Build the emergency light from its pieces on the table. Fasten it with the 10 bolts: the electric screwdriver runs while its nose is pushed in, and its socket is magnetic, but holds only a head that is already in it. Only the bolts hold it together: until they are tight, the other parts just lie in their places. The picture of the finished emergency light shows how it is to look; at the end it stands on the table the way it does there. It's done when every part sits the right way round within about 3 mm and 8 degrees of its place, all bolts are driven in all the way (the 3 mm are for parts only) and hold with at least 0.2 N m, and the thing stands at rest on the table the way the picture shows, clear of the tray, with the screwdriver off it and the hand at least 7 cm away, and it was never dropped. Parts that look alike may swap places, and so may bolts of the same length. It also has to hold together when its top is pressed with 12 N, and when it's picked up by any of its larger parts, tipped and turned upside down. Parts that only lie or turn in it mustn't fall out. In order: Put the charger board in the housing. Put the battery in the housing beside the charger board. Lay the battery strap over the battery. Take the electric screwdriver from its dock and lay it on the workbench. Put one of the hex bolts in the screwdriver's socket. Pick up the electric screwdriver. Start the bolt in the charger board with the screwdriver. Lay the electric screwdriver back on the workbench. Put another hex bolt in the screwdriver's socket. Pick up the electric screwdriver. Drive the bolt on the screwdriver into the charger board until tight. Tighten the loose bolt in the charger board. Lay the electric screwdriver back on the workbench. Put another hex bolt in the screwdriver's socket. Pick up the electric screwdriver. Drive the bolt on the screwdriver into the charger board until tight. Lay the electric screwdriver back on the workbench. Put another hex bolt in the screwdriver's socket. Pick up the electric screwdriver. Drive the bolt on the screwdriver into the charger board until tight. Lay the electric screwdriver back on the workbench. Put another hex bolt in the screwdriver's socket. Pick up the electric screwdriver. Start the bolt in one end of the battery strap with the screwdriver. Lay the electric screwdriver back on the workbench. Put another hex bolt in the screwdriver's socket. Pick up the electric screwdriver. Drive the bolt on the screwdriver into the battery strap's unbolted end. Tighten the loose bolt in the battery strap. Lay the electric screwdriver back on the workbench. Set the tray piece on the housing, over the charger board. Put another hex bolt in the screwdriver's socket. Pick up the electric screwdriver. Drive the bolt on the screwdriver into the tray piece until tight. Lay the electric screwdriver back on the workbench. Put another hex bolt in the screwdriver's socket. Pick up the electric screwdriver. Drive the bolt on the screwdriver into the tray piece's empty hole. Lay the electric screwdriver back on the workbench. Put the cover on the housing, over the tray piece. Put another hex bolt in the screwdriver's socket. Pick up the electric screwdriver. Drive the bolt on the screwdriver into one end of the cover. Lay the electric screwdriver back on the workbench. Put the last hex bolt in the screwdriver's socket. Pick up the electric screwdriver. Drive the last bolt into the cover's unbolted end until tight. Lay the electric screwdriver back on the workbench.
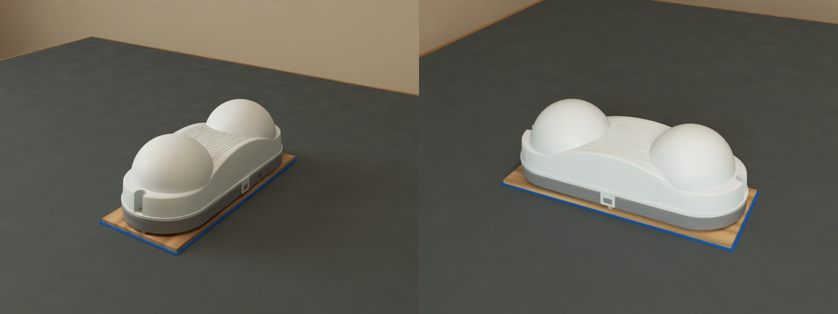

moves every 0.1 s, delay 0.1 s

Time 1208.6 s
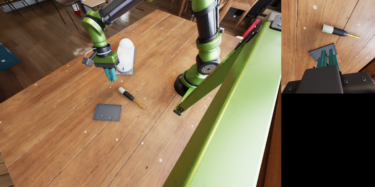C562 R464598320508596474596486478009e532515339

R486517466512529489500
R486518466513529491500
R486519467514529493500
R486521467515528495500
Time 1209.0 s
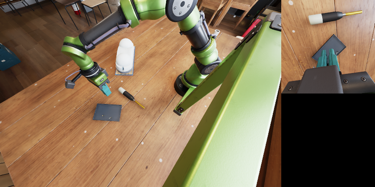C562 R458605304517598486574478436009e520524326

R486522469514526496500e480534474
R487522473512523498500e481536482
R489519479510519500500e485532486
R492516483508515500500
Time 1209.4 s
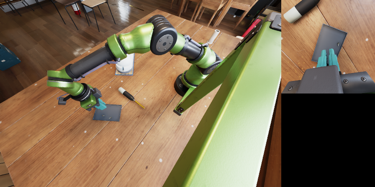C562 R452615291522598500541491409009e511540314

R494512489505510500500e492520493
R496508494503506501500
hold
R500501499
